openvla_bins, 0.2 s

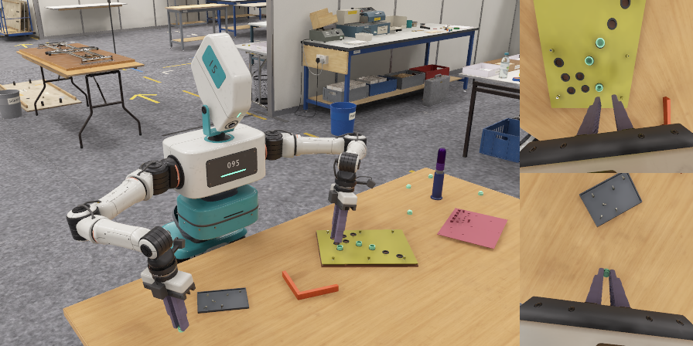R -205 388 1324, 15 87 47, 86 12 -50, 14. L 256 212 1710, -11 95 29, 19 30 -93, 26. Base. Camera 925, -2 -92 -38

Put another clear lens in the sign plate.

149 112 142 146 143 112 0 118 124 117 113 112 147 52 128 128 128
